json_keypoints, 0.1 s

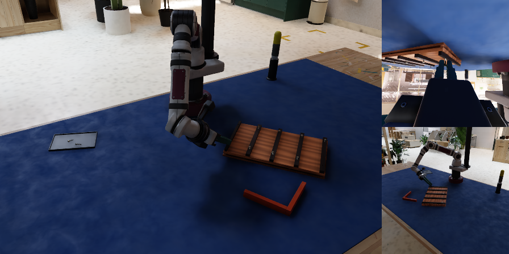R 334 -70 48, -15 80 -58, -99 -17 3, 6. Camera 1036 -634 653, -72 44 -53, 52 85 1
{"arm": {"points": [352.2, -166.1, 117.6, 346.7, -67.8, 47.8, 321.0, -72.2, 48.4]}}

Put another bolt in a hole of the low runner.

{"arm": {"points": [352.1, -166.1, 115.7, 343.7, -68.3, 45.9, 324.0, -71.7, 46.4]}}
